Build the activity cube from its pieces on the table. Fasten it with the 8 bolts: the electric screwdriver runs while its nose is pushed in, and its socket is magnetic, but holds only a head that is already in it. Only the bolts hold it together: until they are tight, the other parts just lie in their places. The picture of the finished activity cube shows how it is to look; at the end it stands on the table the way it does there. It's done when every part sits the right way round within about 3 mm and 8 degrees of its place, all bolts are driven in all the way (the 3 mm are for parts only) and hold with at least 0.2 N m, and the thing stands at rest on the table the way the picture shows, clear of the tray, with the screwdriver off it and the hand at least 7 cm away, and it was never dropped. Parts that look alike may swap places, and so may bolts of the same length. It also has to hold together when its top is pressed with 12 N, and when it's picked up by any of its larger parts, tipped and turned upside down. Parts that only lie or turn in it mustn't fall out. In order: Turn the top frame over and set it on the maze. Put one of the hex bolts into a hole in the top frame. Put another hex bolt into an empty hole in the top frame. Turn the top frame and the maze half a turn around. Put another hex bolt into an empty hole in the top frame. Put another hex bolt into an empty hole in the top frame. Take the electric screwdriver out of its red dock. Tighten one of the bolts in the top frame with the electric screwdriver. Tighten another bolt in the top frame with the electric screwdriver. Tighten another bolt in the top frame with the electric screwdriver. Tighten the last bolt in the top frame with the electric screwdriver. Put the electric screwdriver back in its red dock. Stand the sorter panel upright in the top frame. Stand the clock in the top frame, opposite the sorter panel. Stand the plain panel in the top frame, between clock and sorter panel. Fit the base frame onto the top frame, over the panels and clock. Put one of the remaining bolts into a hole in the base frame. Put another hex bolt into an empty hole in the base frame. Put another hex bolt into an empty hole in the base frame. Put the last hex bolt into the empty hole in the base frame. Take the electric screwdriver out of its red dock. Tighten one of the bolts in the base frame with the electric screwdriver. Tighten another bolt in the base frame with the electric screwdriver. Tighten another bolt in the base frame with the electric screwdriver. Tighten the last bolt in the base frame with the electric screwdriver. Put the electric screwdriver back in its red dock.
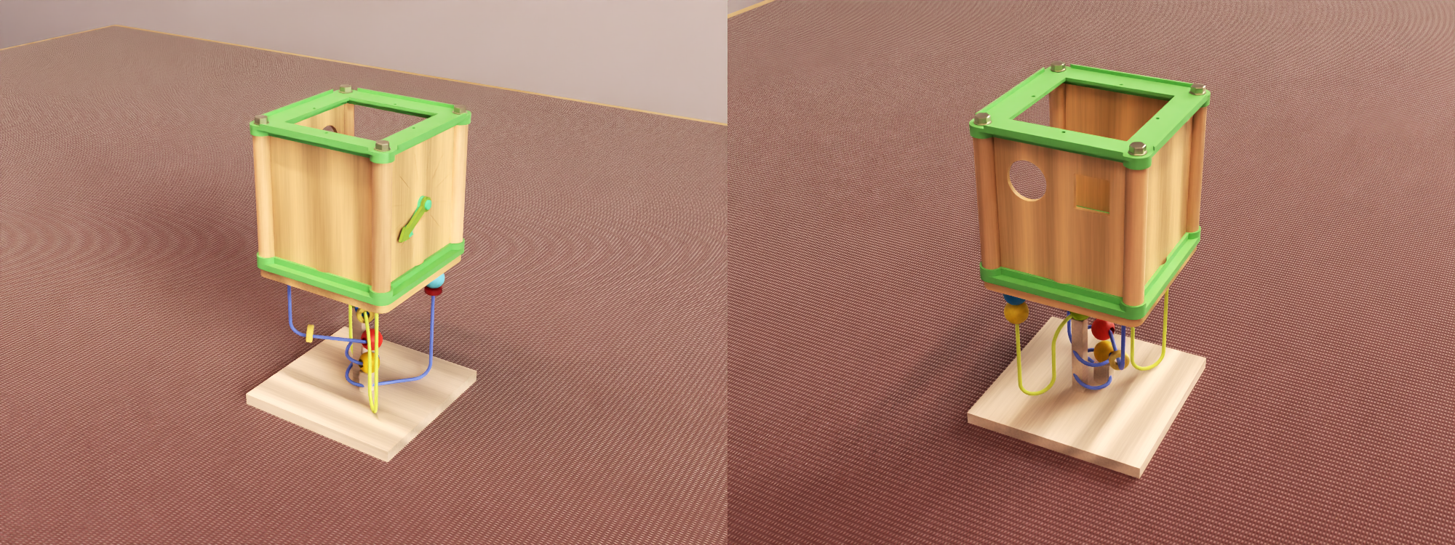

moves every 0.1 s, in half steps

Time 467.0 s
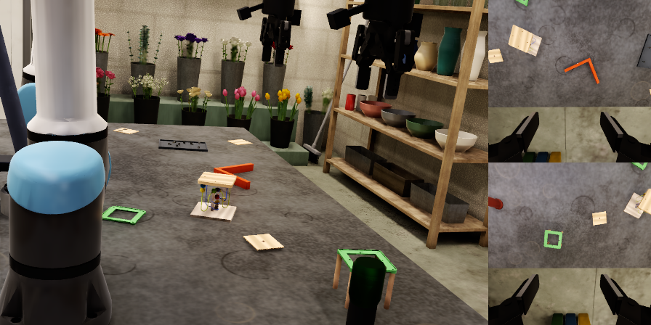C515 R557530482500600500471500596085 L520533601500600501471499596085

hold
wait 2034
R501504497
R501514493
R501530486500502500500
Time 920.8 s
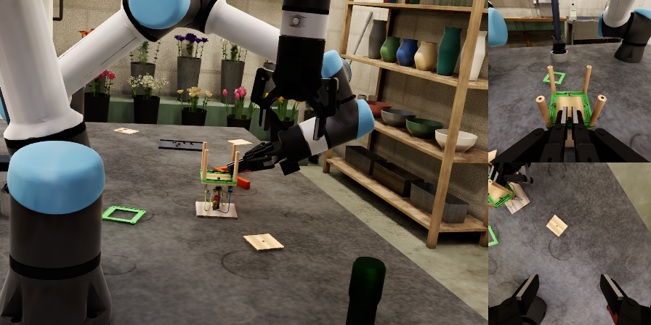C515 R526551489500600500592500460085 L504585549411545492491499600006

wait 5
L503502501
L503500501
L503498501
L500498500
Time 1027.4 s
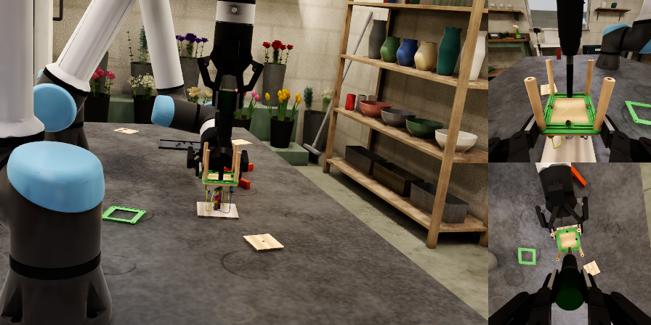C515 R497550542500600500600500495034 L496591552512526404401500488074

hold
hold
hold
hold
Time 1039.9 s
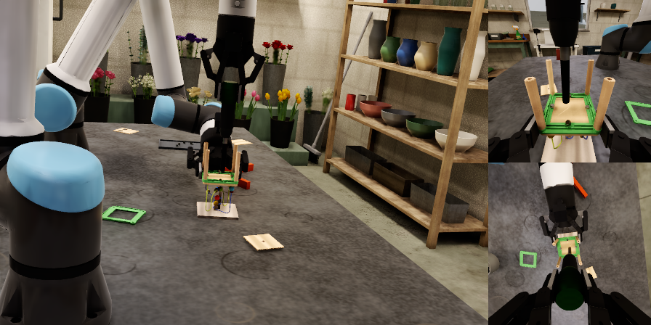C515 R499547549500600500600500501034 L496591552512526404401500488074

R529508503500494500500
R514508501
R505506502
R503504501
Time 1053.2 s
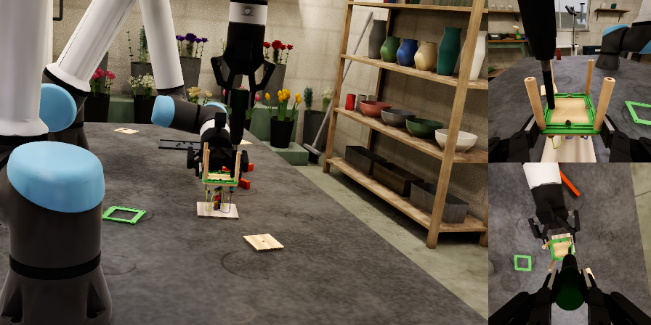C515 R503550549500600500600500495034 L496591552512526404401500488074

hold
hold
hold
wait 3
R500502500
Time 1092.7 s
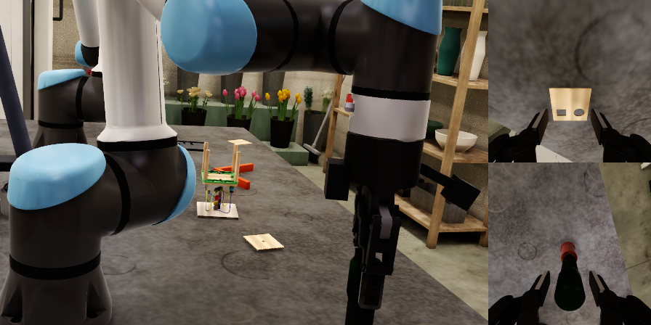C515 R541569389502600494492494400058 L411607720475597509464500407064

L502504499500500500497
L502502499
L500504500
hold
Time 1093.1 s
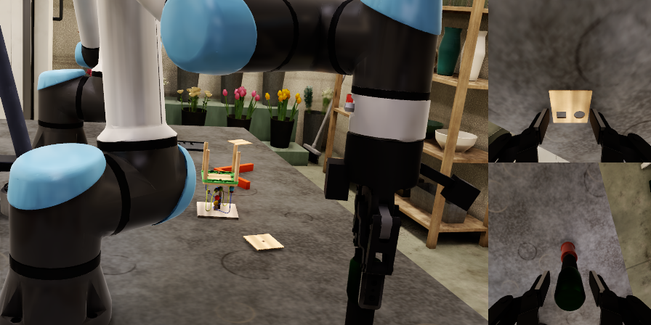C515 R541569389502600494492494400058 L411608720475596509464500407060

L499504498
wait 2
L500502500
hold
L500500500
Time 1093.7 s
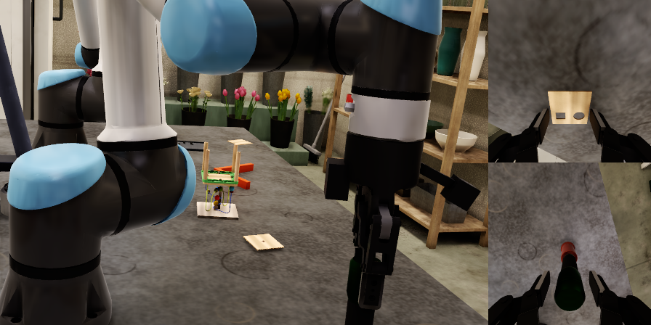C515 R541569389502600494492494400058 L411608719476597509464500407060

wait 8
L502500499500500500491
hold
L502500499
hold
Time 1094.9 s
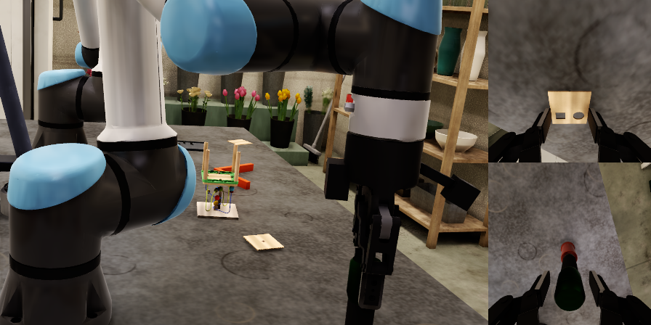C515 R541569389502600494492494400058 L411608719475596509464500407054

hold
L500502500500500500496
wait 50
R500496500 L500496500
R500488500 L500488500
R499474503 L500476500
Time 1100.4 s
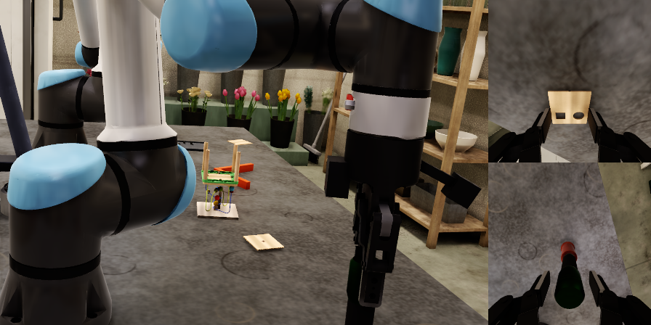C515 R541567389502600494492494400058 L411607719475596510463500407054

R498458505 L501462497498502501500
R499450512501494502503 L508454489496510500500
R498448526504486503503 L520450478490518499500
R497452545506472503494 L532452462483530498500
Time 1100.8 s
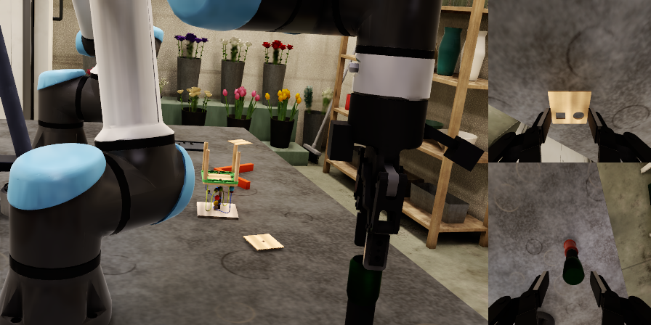C515 R541558392502600495497495400062 L413597717476597508457497410054

R494462565511458503500 L545458444478544496500
R494472581514448504494 L552462433474552494500
R493478592516442505500 L556466431470556491500
R493480597518438504497 L560468429469558489500
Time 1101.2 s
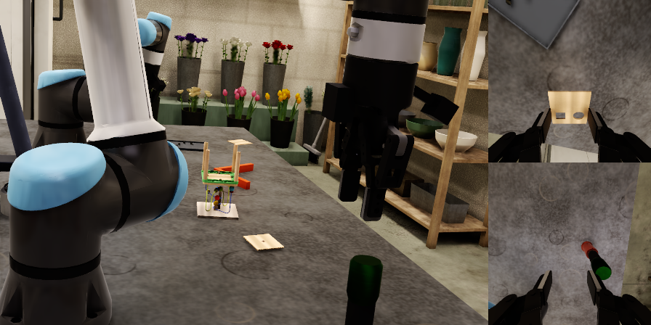C515 R540551408500600504533504406053 L424589703481598499427485433054

R492482600519436501500 L561468424471560488500
R491484598518438499497 L558468423474558485500
R492488600519438497500 L558470423474558482500
R492490600520438496497 L557472424474558482500
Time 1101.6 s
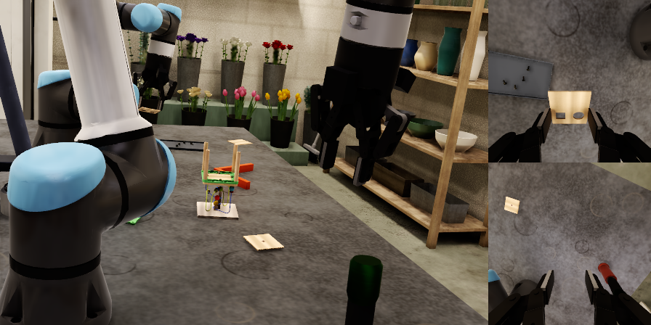C515 R538547430496599514572513432047 L436582687487598488405485474054

R493490597522438495500 L558474423473558480500
R494490599523438492497 L560474422476558477500
R493490601524438489500 L560474422478558476500
R492490600523440488497 L561474424480556475500
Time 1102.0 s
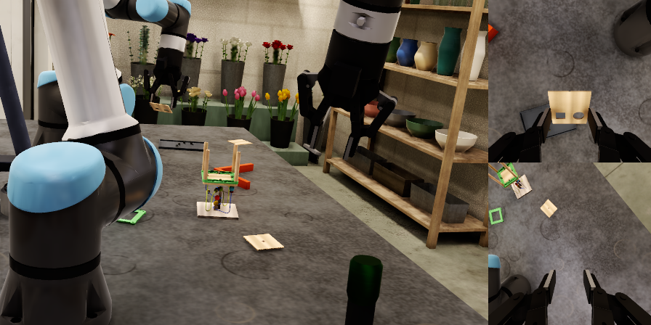C515 R537545451492596526595515473042 L448577670493597476402498519054

R495490600525440487500 L561474424479556473500
R495492600524440485496 L561476424479556470500
R491492598524442482500 L562476426481556469500
R491494601526442481497 L563476423482556467500
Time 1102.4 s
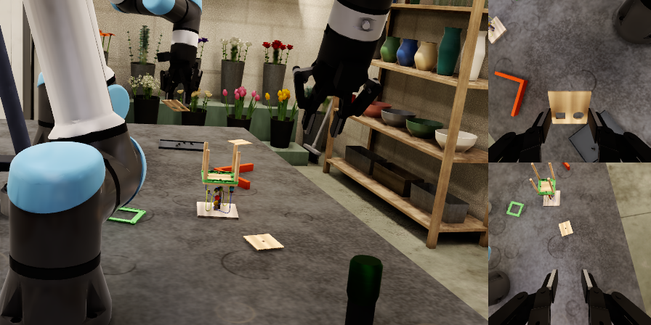C515 R536543473489592537598504519036 L461571653499593464420521557054

R494496599525444480500 L561476424482554467500
R495498600527444479497 L563478423483554464500
R498496601528444476500 L563480423485552463500
R496496602527446474497 L563478423485550460500
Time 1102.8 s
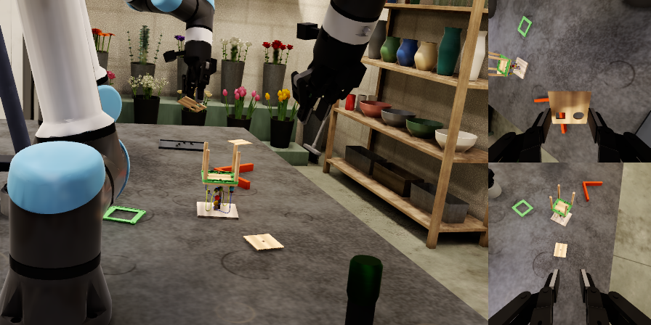C515 R535542494485587547581483557031 L474566637505588453457545578054

R491496601529448473500 L558478423487550459500
R489498601529446470497 L558478423488550457500
R493502597529450470500 L558480423490548456500
R495502596530450468497 L562482421489548454500
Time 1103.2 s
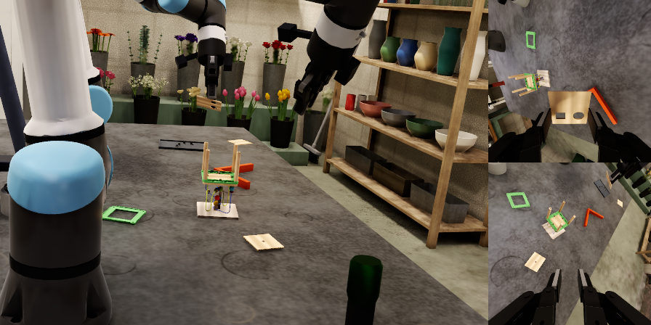C515 R533541515482581557547457577025 L487562620511581443503557582054

R495504596529450466500 L564482420489546454500
R495506596529454466497 L563482423490544453500
R493506597531456465500 L561482424491542450500
R489510597530460468500 L563484423492542447500
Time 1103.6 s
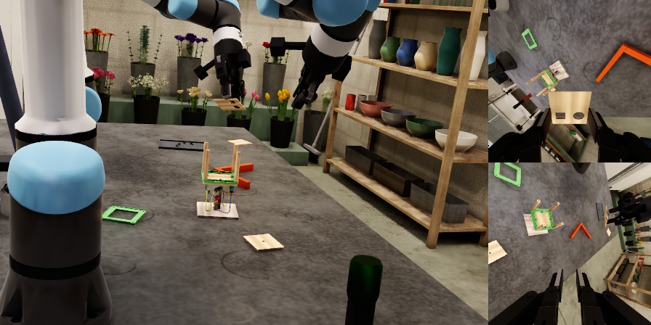C515 R532542534480574564510437577020 L498558605515574434544554571054

R487512586524468473500 L561484424494538447500
R489516572518478479500 L561484424494538447500
R490520558511488487500 L561486424495538444500
R492520541506496494503 L558488426496534446500
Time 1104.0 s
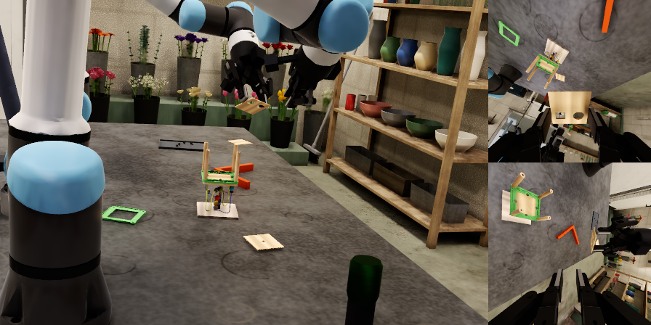C515 R530545551478568570482427566020 L512555588520565426580533550054

R495514525 L552488433496528450500
R499508514 L545490444496524459500
R498504505503500501496 L530494463496516472500
L518498479498508483500
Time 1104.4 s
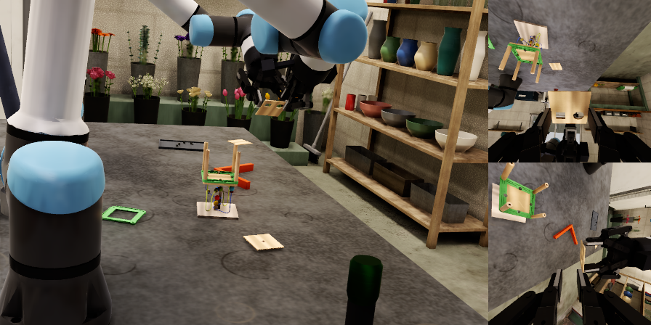C515 R529547556478567571481426565018 L522552574523556420595503530054

hold
hold
hold
hold
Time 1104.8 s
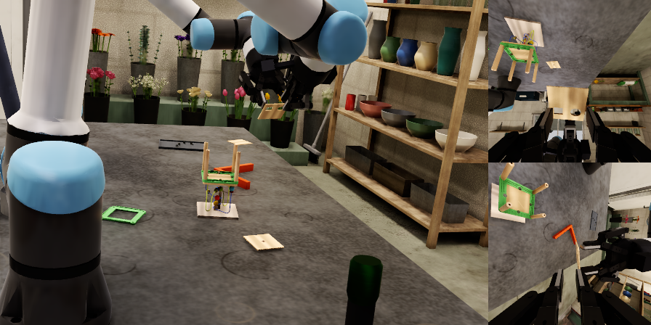C515 R529547556478567571481426564019 L523552573524554420596500529051

L502500499
L500500500
hold
hold
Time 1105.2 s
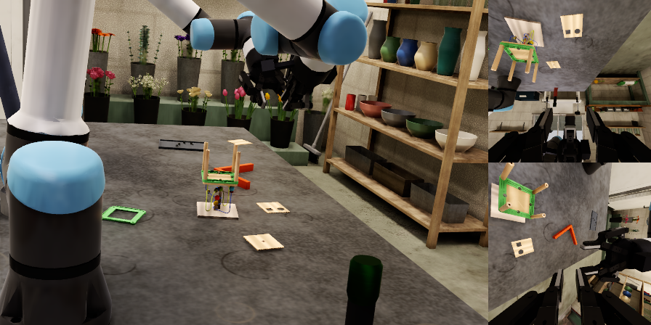C515 R529547556478567571481426564019 L523552573524554420596500529051

hold
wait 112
R501500497 L500502500503500501505
R499498485495500498500 L503514496506500503500
R499496469489500497500 L506530490514498506500
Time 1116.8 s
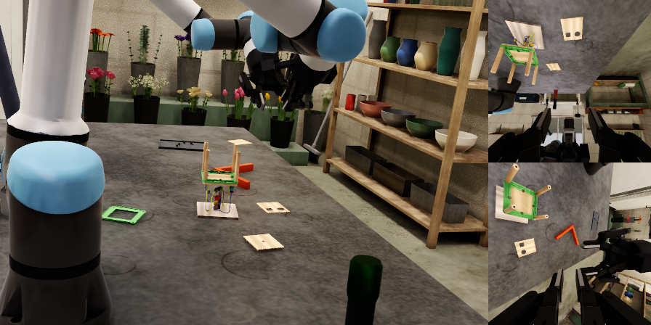C515 R529547554479569569480427566019 L524555573523557421596501529056

R499494448481500494500 L508554482525496509500
R498496428475500491500 L512574475536496512505
R497496415469500489500 L514590472543496516500
R498496408466500491500 L514596472548494517504
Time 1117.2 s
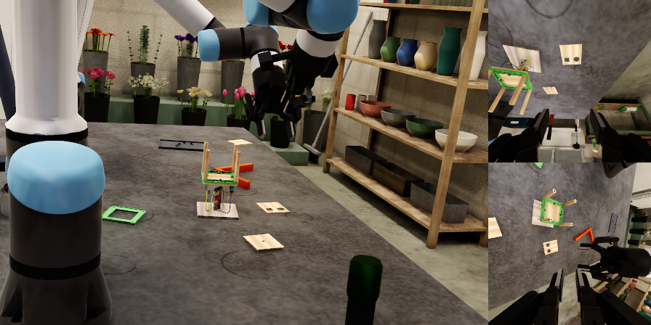C515 R528546538483582555476442578019 L526571567518578440595502532065

R498496403463500490500 L511600474550492516500
R497500397462500489500 L510602476549492515500
R495506398462498489500 L509594479542494511500
R498510399463498490500 L507582483533496510500
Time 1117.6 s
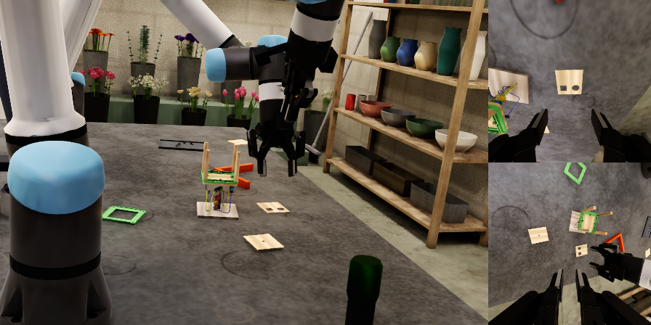C515 R527547516490594533472466590019 L529592563511595470593501536064

R499512401462500489500 L503570489521496505500
R498512403464500488500 L502556495510498501505
R496514409465500489500 L500536500504498500500
R497514418468500492500 L500520500
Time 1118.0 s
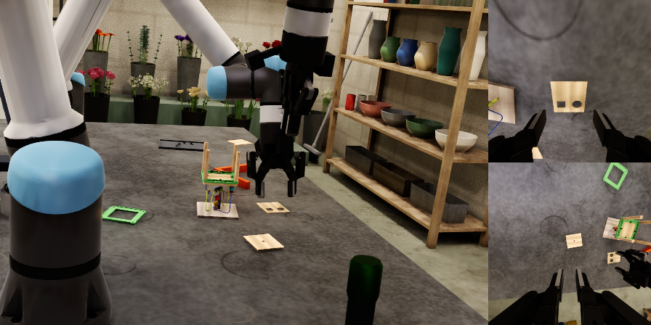C515 R526550496497600509471491595019 L529602562509597477592500538069

R496510443478500494500 L500508500500500500497
R499506464486500496500
R499502482490500499500
hold
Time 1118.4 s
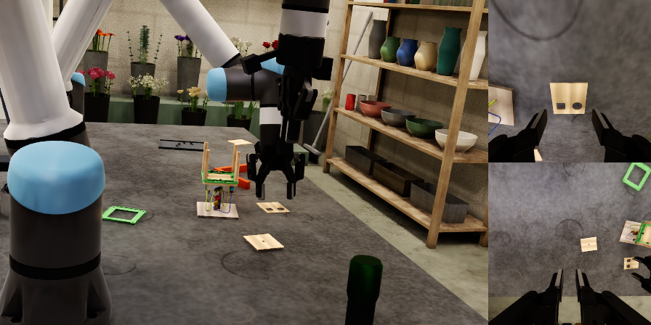C515 R526551489500600500471499596019 L529603562509597477593500538066

R500500500
hold
hold
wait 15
L500500500500500500503
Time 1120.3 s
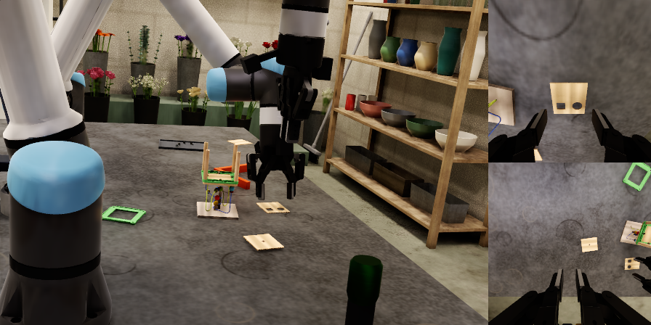C515 R526551489500600499471500596019 L529603562509597477593500538066

L500504500500500500503
L498506501500500500491
L497508499
L497508499
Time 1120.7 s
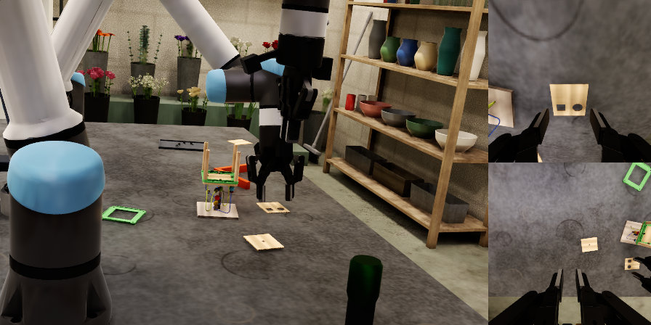C515 R526551489500600499471500596019 L529604562509597477593500538061

L498512501
L498512501
L500510500
L500508500500500500503
